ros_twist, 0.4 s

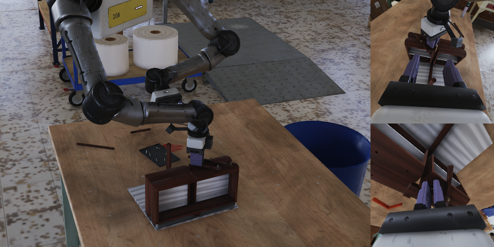R 457 -110 178, 0 0 -100, -33 94 0, 10. L 311 -29 272, 83 -43 -36, -46 -89 0, 54. Base. Camera 1321 -1507 1174, -49 74 -46, 83 56 2

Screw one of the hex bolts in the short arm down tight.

right_twist: {linear: {x: 0.003, y: 0.001, z: 0.002}, angular: {x: 0.00, y: -0.02, z: 2.23}}
right_gripper: {position: 0.010}
left_twist: {linear: {x: 0.000, y: 0.000, z: 0.000}, angular: {x: 0.00, y: 0.00, z: 0.00}}
left_gripper: {position: 0.054}
cmd_vel: {linear: {x: 0.000, y: 0.000}, angular: {z: 0.000}}
